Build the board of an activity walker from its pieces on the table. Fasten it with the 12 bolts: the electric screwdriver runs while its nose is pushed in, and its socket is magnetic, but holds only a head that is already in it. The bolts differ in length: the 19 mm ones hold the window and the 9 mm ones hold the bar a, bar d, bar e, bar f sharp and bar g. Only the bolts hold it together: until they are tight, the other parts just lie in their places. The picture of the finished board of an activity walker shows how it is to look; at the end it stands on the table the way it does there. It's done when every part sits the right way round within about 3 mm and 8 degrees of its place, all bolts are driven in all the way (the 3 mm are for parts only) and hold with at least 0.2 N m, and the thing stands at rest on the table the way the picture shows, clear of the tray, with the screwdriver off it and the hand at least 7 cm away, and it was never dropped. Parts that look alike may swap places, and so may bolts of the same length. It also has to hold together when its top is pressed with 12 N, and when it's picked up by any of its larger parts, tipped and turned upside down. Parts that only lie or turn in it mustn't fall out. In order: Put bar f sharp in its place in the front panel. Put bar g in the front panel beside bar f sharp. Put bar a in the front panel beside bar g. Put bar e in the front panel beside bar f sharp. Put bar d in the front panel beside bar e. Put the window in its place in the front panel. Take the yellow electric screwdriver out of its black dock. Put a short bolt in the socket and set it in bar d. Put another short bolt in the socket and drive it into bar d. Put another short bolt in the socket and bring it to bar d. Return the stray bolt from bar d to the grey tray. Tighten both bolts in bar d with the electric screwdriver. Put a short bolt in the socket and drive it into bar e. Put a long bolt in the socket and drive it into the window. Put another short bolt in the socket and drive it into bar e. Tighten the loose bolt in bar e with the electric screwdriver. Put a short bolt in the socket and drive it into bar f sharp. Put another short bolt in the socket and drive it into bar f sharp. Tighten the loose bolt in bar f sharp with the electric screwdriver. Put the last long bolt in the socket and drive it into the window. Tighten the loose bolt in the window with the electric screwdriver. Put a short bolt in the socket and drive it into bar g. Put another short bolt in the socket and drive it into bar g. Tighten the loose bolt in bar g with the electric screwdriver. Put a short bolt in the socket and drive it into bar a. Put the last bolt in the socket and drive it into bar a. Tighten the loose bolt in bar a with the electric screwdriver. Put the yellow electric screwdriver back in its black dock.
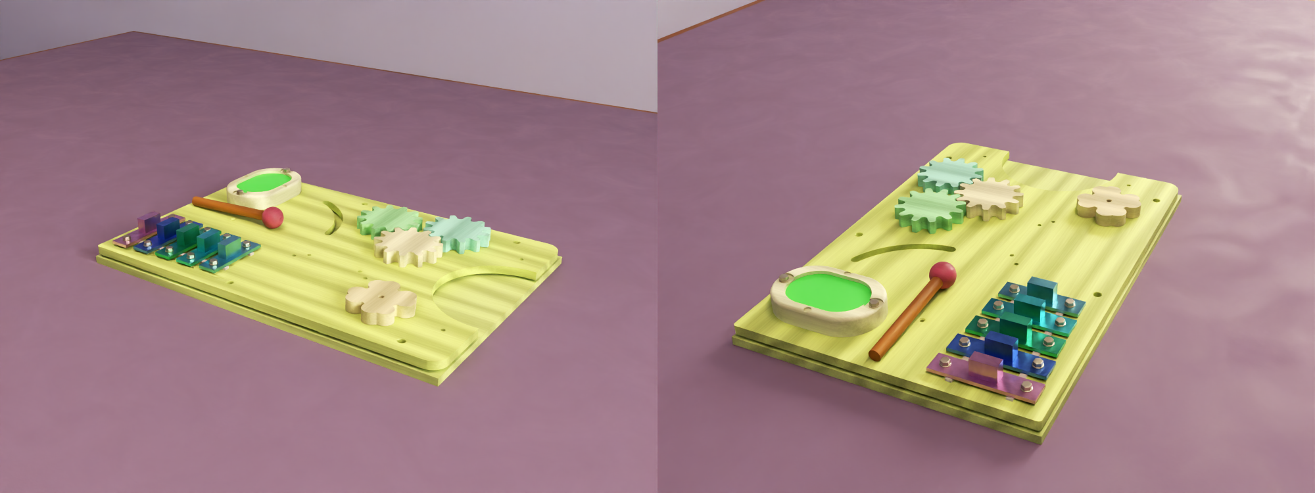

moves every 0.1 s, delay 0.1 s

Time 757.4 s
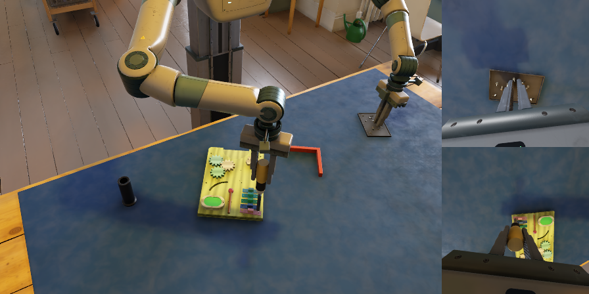C544 R528697428500600499406500533034e447623456 L661741541492600497527500404007e664637620

L499499500500500500495
hold
L499499501
hold
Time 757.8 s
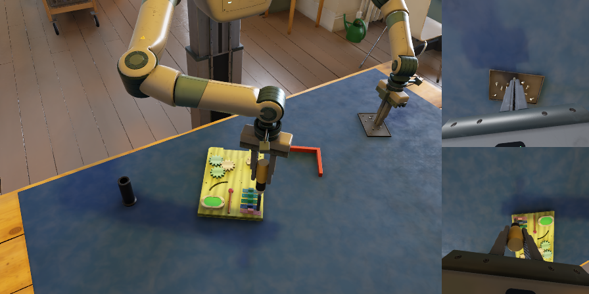C544 R528697428500600499406500533034e447623456 L661741541492600497527500404002e664637620

hold
hold
hold
hold
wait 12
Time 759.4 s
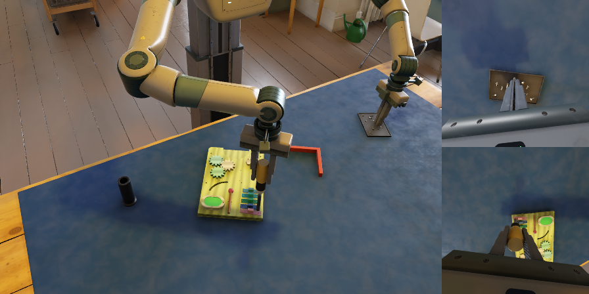C544 R528697428500600499406500533034e447623456 L661741541492600497527500404002e664637620

hold
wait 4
R499498500
hold
R500499500
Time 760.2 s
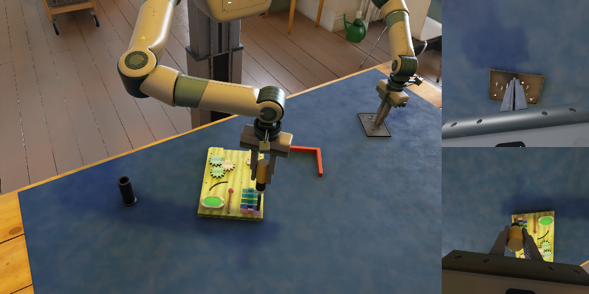C544 R528697428500600499406500533034e447623456 L661741541492600497527500404002e664637620

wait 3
R498499501
hold
R499499500
hold
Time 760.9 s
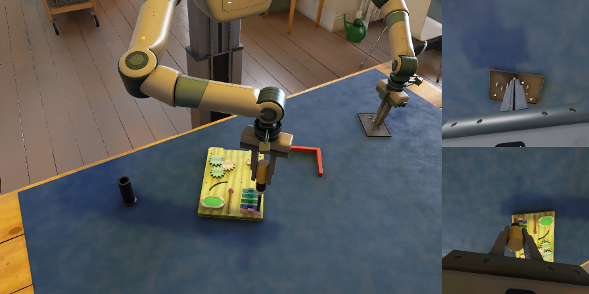C544 R528697428500600499406500533034e448623456 L661741541492600497527500404002e664637620

R499498501
R499498501
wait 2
R500499501
R499499501
R498499501
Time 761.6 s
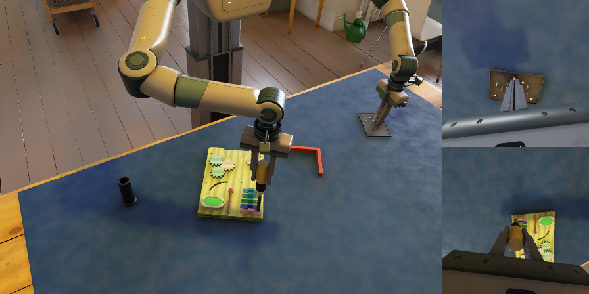C544 R528698428500600499406500533034e448624456 L661741541492600497527500404002e664637620

R498498501
hold
R500498501
R500498502
R499498501
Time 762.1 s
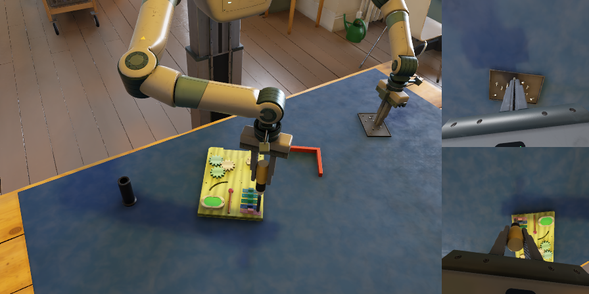C544 R528698428500600499406500533034e447624456 L661741541492600497527500404002e664637620

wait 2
R500498500
hold
R500499501
hold
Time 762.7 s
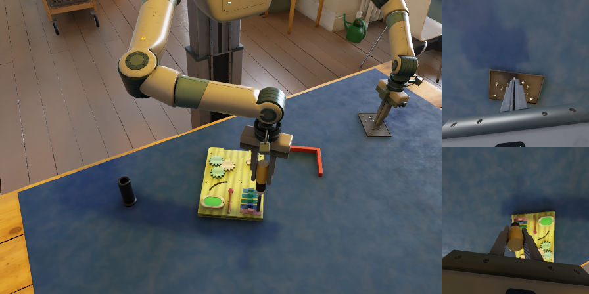C544 R528698428500600499406500534034e448624456 L661741541492600497527500404002e664637620

R498500502
R498500501
hold
R499499501
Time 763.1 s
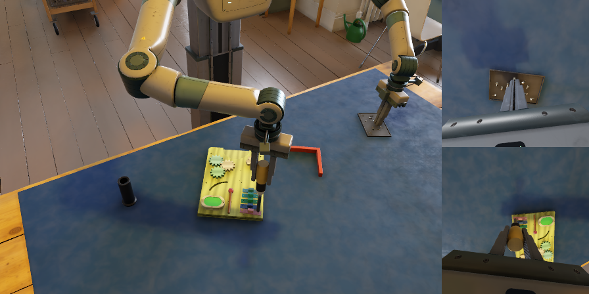C544 R528698428500600499406500533034e448624456 L661741541492600497527500404002e664637620

hold
R499499501
hold
hold
R499500501
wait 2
R499501502
R499499501
hold
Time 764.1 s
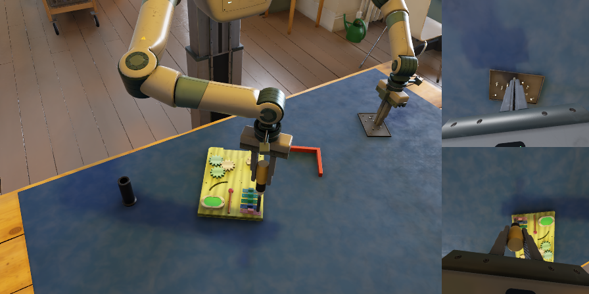C544 R528698428500600499406500534034e448624456 L661741541492600497527500404002e664637620

hold
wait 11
R498497501
hold
R498498500
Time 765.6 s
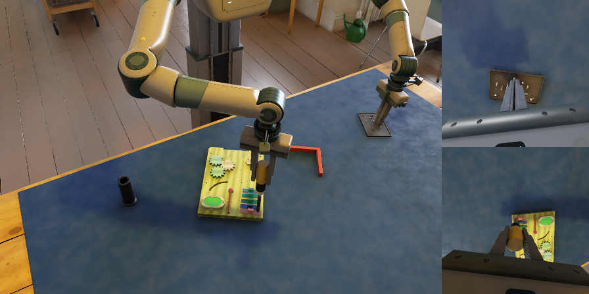C544 R528698428500600499406500533034e447624456 L661741541492600497527500404002e664637620

R499499500
hold
hold
R499500501
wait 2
R499498501
R499499501
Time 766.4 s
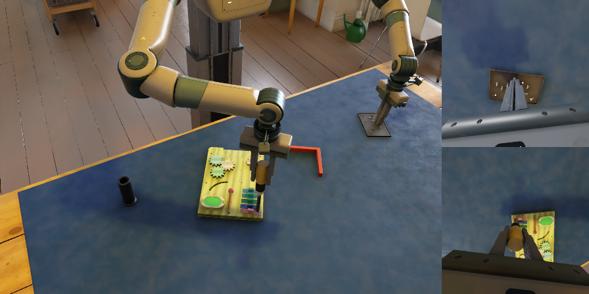C544 R528698428500600499406500534034e447624456 L661741541492600497527500404002e664637620

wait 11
R498500501
R497499501
hold
R498499501
hold
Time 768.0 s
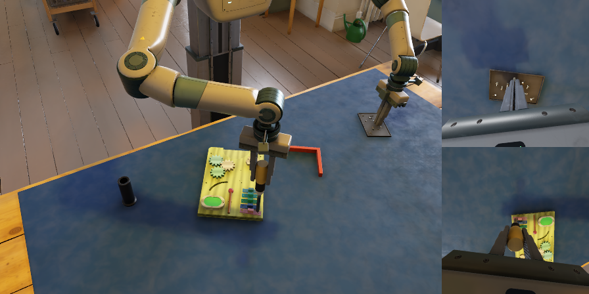C544 R528698428500600499406501533034e447624456 L661741541492600497527500404002e664637620

R500500500
hold
hold
R500501501
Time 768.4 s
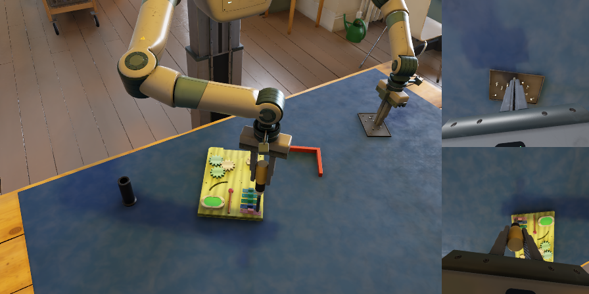C544 R528698428500600499406500534034e447624456 L661741541492600497527500404002e664637620

hold
R499498500
hold
hold
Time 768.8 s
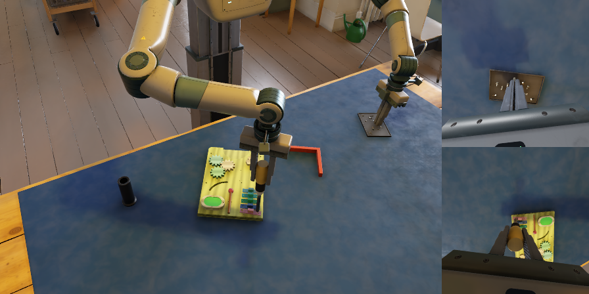C544 R528698428499600499406500533034e448624456 L661741541492600497527500404002e664637620

hold
R499498501
hold
hold
hold
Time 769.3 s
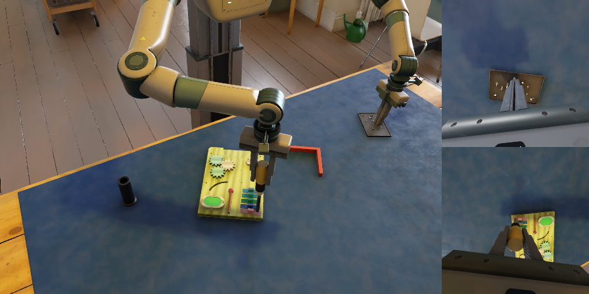C544 R528698428500600499406500533034e447624456 L661741541492600497527500404002e664637620

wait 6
R498498501
R497497501
R498497501
hold
R500498500
hold
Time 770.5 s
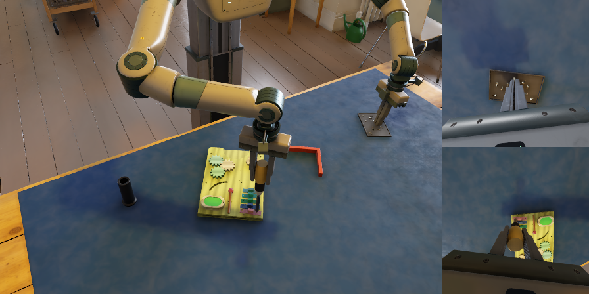C544 R527698428500600499406500533034e447624456 L661741541492600497527500404002e664637620

R500499500
R500500501
hold
hold
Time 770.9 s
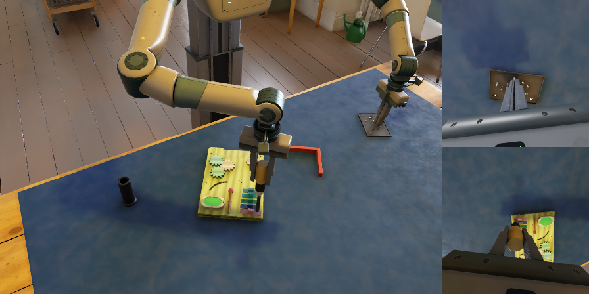C544 R528698428500600499406500534034e447624456 L661741541492600497527500404002e664637620

R499500501
hold
hold
R499498501
R499499501
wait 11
R498500500
R497499500
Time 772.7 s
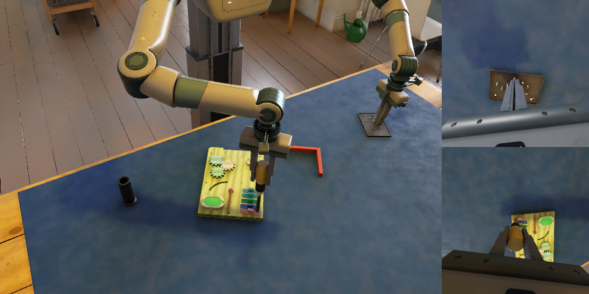C544 R528698428500600499406500533034e447624456 L661741541492600497527500404002e664637620

hold
R498498501
hold
R500498501
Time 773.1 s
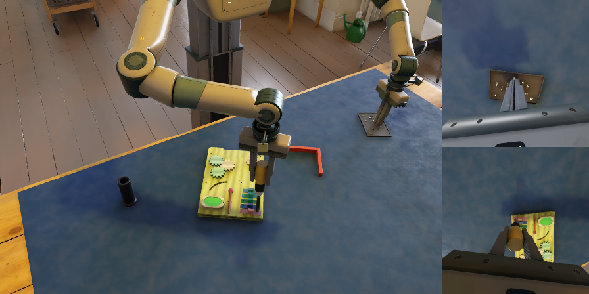C544 R527698428500600499406500533034e447624456 L661741541492600497527500404002e664637620

R500499501
hold
hold
R499500501
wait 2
R499498501
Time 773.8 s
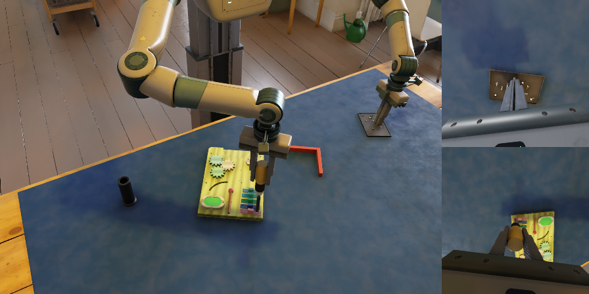C544 R527698428500600499406500534034e447624456 L661741541492600497527500404002e664637620

R499499501
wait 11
R499500501
R498499501
R498497501
hold
hold
R500498501
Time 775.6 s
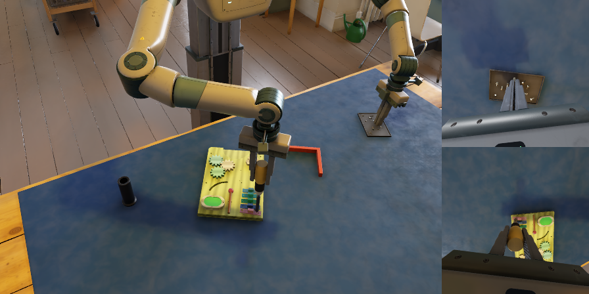C544 R527698428500600499406500533034e447624456 L661741541492600497527500404002e664637620

R501498501
hold
R500499500
hold
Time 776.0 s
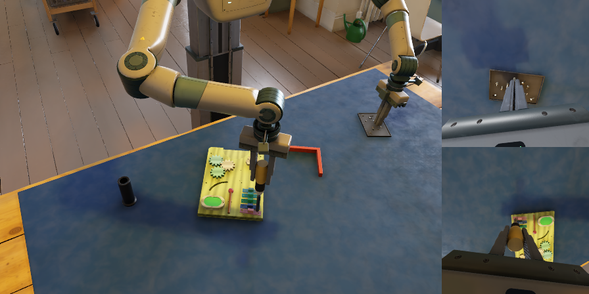C544 R528698428500600499406500533034e447624456 L661741541492600497527500404002e664637620

R499500501
R499500501
R499501502
hold
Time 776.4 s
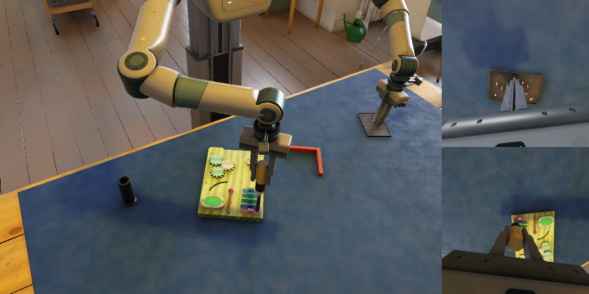C544 R528698428500600499406500534034e447624456 L661741541492600497527500404002e664637620

R499498501
hold
hold
hold
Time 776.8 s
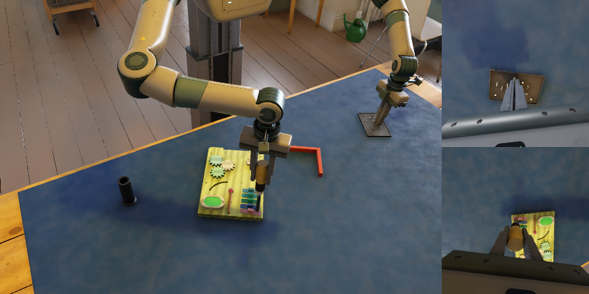C544 R528698428500600499406500533034e447624456 L661741541492600497527500404002e664637620

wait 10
R498497501
hold
hold
hold
R499497500
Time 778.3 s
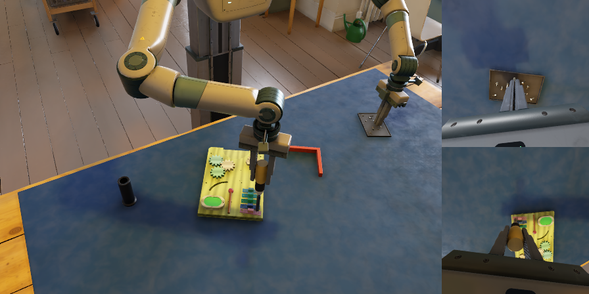C544 R527698428500600499406500533034e447624456 L661741541492600497527500404002e664637620

R499498500
R499499500
R499500500
R500501500
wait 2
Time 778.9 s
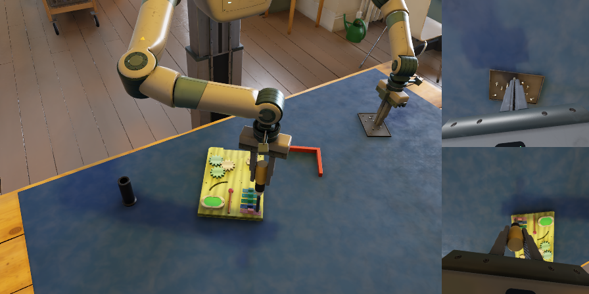C544 R527698428500600499406500534034e447624456 L661741541492600497527500404002e664637620

R499499502
R499498501500500500500
R499499501
hold
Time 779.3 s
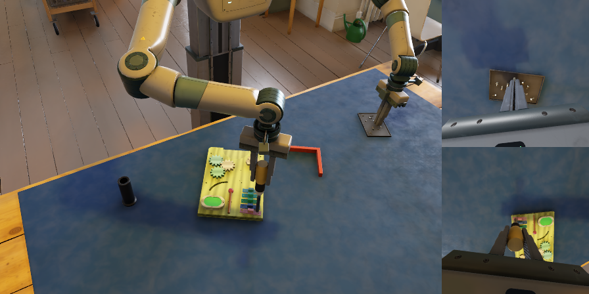C544 R528698428499600499406500533034e447624456 L661741541492600497527500404002e664637620

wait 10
R498499501
R497498501
R496498501
R498498501
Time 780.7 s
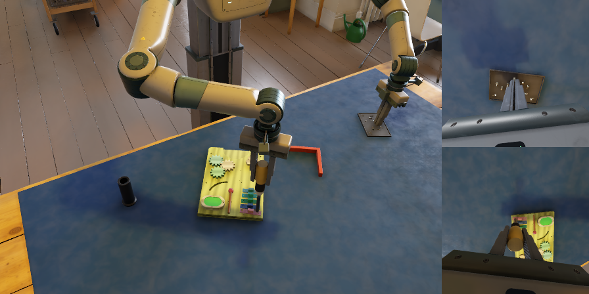C544 R527698428499600499406500533034e447624456 L661741541492600497527500404002e664637620

hold
R501498501
R501498501
hold
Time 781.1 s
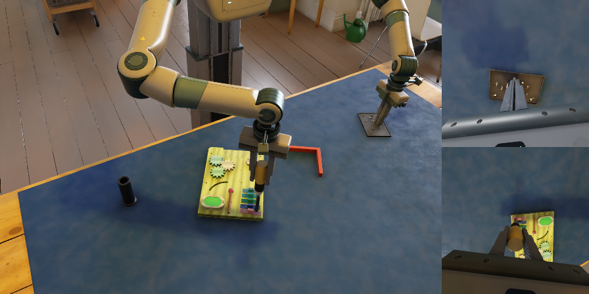C544 R527698428499600499406500534034e447624456 L661741541492600497527500404002e664637620

R500499501
hold
R499500501
hold
R499501501
R499499501
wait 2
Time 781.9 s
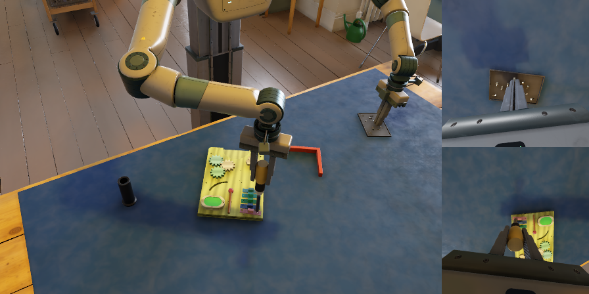C544 R528698428499600499406500534034e448624456 L661741541492600497527500404002e664637620

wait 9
R499500501
R498500502500500499500
R497499502
hold
R498499501
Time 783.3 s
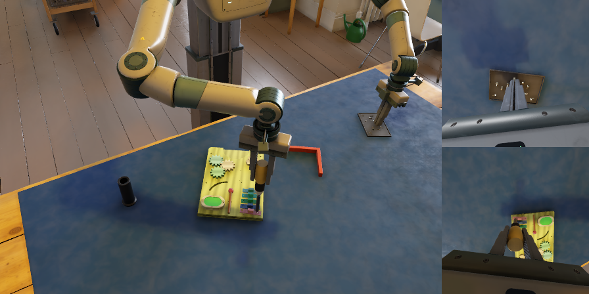C544 R527698429500600498406500533034e447624456 L661741541492600497527500404002e664637620

R500499501
hold
R501499501
hold
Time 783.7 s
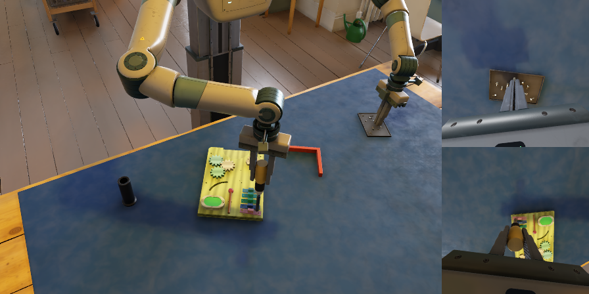C544 R527698429500600499406500534034e447624456 L661741541492600497527500404002e664637620

hold
R500500500
hold
R499501500
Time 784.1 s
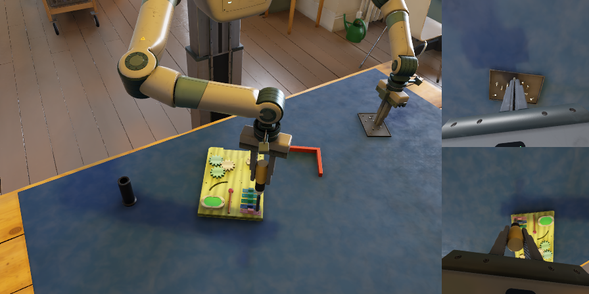C544 R528698429499600499406500534034e447624456 L661741541492600497527500404002e664637620

hold
R499498501500500500500
hold
hold
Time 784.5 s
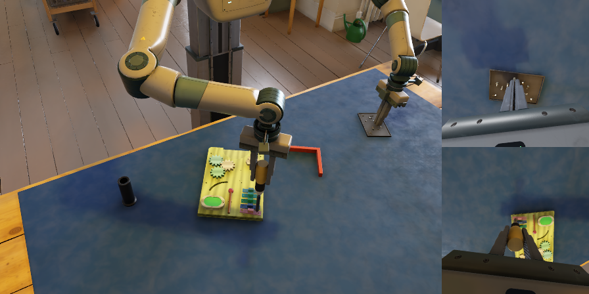C544 R528698429499600499406500534034e447624456 L661741541492600497527500404002e664637620

hold
hold
hold
hold
hold
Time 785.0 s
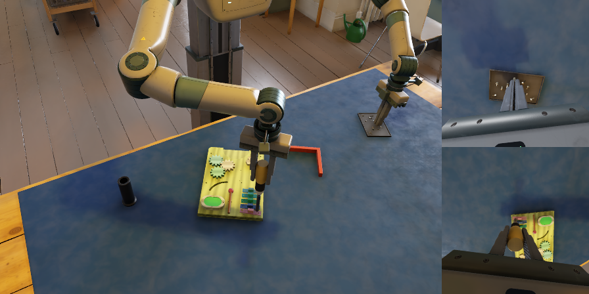C544 R528698429499600499406500533034e447624456 L661741541492600497527500404002e664637620

hold
hold
hold
hold
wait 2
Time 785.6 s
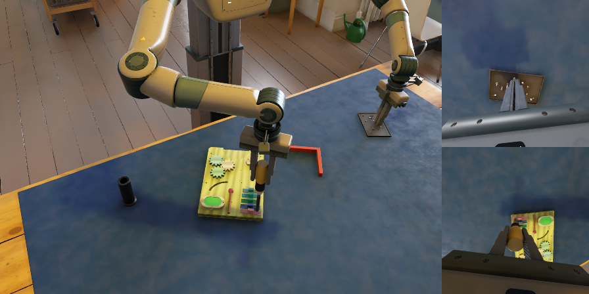C544 R528698429499600499406500534034e447624456 L661741541492600497527500404002e664637620

R498497501
R496496502
hold
R498496501
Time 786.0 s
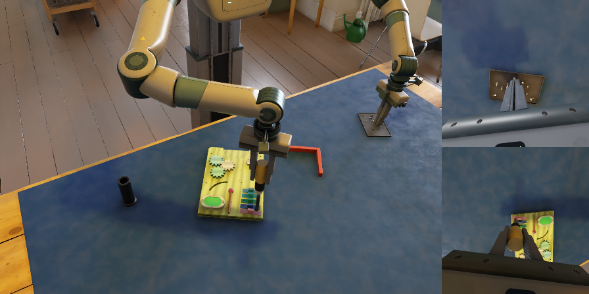C544 R527698429499600499406500533034e447624456 L661741541492600497527500404002e664637620

hold
hold
R500498500
R501498499
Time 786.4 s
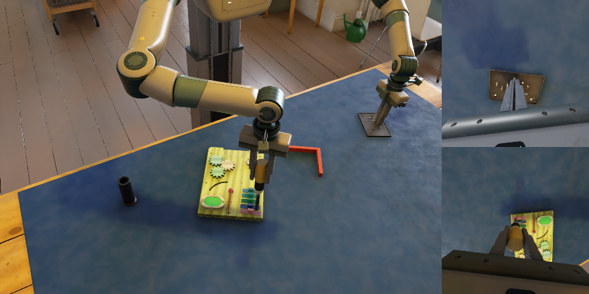C544 R527697429499600499406500534034e447624456 L661741541492600497527500404002e664637620

R501499499
R500500500
hold
R499501501
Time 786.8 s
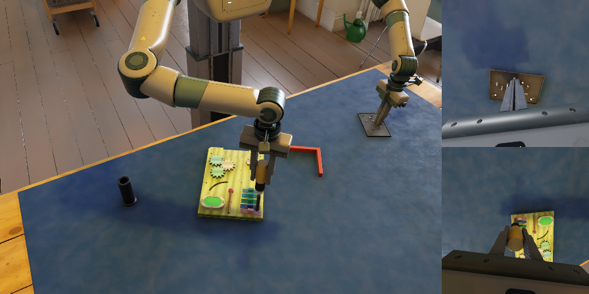C544 R528698428499600499406500534034e447624456 L661741541492600497527500404002e664637620

R499500501
hold
R499499501
hold
hold
